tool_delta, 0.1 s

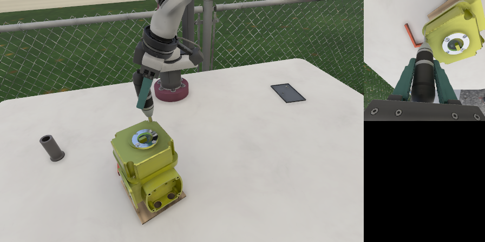R -107 285 422, -37 92 11, -11 8 -99, 35. Camera 561, -2 65 76, 100 4 0

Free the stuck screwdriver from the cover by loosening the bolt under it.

R502500499493498482491
